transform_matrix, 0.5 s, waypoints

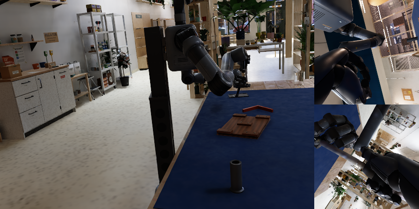R 465 99 324, 85 48 -22, -51 85 -12, 0, tips 68 95 79, 23 31 74, 6 27 64, -12 25 62. L 433 73 186, 52 -85 -6, 72 47 -51, 0, tips 17 -41 107, 24 -52 109, 6 -44 68, -13 -42 60. Base. Camera 38 -1691 576, -10 96 -25, 99 7 -11
right matrix: -0.134 -0.513 0.848 0.465 -0.213 0.851 0.481 0.099 -0.968 -0.116 -0.223 0.324; gripper: 0.000; thumb: 0.068 0.095 0.079; index: 0.023 0.031 0.074; middle: 0.006 0.027 0.064; ring: -0.012 0.025 0.062
left matrix: -0.463 0.721 0.515 0.433 -0.220 0.470 -0.855 0.073 -0.859 -0.509 -0.059 0.186; gripper: 0.000; thumb: 0.017 -0.041 0.107; index: 0.024 -0.052 0.109; middle: 0.006 -0.044 0.068; ring: -0.013 -0.042 0.060
base: 0.000 0.000 0.000

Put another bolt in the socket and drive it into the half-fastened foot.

right matrix: -0.131 -0.532 0.837 0.466 -0.198 0.841 0.504 0.098 -0.971 -0.100 -0.215 0.317; thumb: 0.067 0.095 0.079; index: 0.023 0.031 0.068; middle: 0.006 0.031 0.060; ring: -0.012 0.028 0.055
left matrix: -0.463 0.721 0.515 0.433 -0.220 0.470 -0.855 0.074 -0.859 -0.509 -0.059 0.186; thumb: 0.018 -0.043 0.107; index: 0.024 -0.048 0.106; middle: 0.006 -0.044 0.067
